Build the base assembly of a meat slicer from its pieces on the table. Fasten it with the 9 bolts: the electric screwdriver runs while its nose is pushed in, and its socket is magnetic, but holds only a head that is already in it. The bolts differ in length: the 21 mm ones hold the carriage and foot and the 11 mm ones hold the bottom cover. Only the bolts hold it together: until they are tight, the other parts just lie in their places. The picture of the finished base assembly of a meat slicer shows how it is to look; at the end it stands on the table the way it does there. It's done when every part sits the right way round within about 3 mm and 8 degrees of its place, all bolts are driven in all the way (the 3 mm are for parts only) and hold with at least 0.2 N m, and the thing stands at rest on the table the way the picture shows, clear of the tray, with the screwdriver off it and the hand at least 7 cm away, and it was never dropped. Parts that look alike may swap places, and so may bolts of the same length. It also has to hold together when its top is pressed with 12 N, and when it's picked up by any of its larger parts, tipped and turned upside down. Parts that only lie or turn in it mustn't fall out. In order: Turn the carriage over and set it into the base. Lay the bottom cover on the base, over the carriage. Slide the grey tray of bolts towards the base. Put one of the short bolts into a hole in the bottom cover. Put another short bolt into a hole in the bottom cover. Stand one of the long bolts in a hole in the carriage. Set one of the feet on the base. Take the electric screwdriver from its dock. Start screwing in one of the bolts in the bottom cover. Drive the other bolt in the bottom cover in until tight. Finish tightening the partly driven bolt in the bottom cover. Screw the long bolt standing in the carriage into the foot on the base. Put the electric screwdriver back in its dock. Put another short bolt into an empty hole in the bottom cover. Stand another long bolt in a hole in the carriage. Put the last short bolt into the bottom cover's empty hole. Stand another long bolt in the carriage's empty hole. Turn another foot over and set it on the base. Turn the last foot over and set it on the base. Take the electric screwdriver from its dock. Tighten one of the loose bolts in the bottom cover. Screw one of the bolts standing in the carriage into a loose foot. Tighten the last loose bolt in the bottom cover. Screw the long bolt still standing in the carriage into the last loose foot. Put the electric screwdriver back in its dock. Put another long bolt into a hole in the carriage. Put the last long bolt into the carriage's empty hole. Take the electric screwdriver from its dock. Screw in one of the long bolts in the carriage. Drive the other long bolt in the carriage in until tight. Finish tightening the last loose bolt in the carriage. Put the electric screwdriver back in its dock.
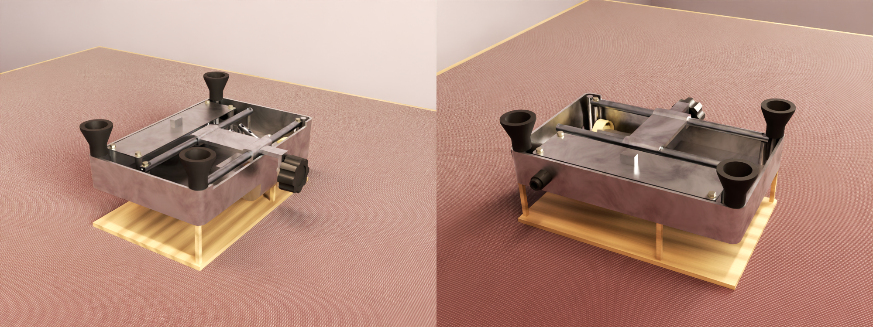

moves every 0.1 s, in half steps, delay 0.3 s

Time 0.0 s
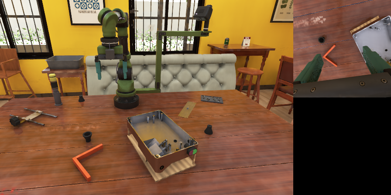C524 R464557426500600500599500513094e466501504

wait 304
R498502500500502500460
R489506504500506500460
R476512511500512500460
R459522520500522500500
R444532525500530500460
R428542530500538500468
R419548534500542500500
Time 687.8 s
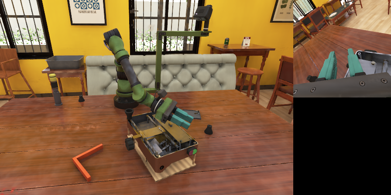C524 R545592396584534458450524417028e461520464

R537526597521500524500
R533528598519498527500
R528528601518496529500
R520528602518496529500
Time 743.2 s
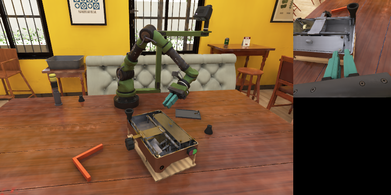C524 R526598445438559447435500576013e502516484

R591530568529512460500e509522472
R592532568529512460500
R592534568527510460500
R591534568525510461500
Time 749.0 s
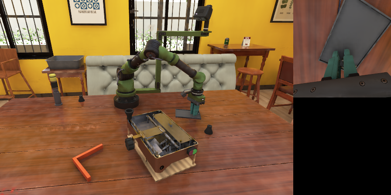C524 R572631480500600500452500588013e507533467

hold
hold
hold
hold
hold
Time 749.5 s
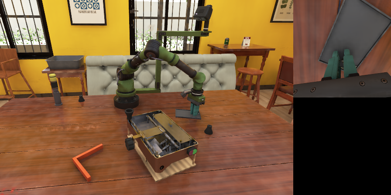C524 R572631480500600500452500587013e507533467

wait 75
R500494500
R500486500
R491474494498500502500
R479460486496500509500
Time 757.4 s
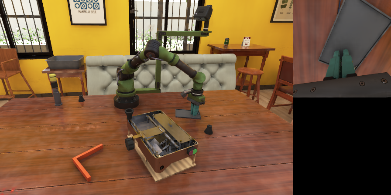C524 R572631480500600500452500587008e507533467

R463448475491500516500
R448442461488500521500e475464517
R434440452485500527500
R425442447484500532500
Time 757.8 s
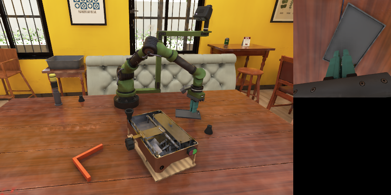C524 R569623478495600497451500587008e505530468

R420446442482500534500
R415450441480500534500
R413452439479500537500
R411454438479498539500
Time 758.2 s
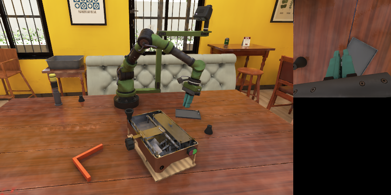C524 R554610467475596486451500587008e499521474

R411460438479498539500
R411464438477500537500e492490512
R411468438477500537500
R410474436479498539500
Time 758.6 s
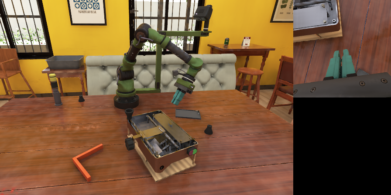C524 R534600454451583472451500587008e496515480

R410482436479498539500
R415492441479500537500
R431502450481500530500
R448510461486498523500
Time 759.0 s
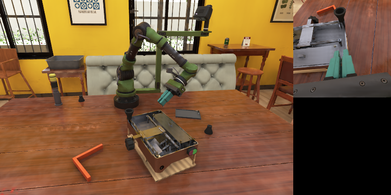C524 R514593441431560461450500587008e494513482

R467512476491498516500
R484512489
R493508497498500502500
hold
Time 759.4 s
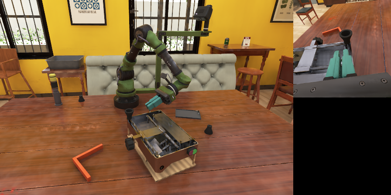C524 R500594431420540454450500587008e496516480

hold
hold
hold
hold
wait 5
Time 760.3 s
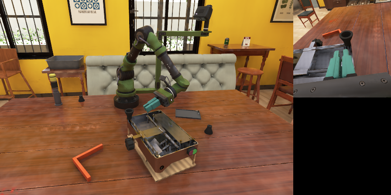C524 R499595430420537454450500587008e497517478

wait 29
R500502500
R500504500
R500506500
R500506500
R500506500
R500506500
R500506500
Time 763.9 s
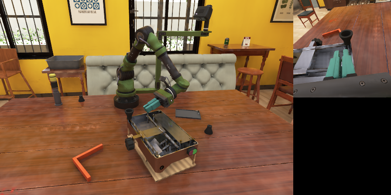C524 R499596430420537454450500587008e497517478

R500508500
R500506500
R500504498
Re495502493
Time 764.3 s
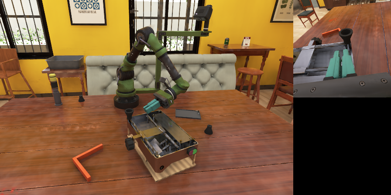C524 R499598430420537453450500587008e498518477

R498500498
R498500500495500505500
R505500503489500516500
R509500504486500525500
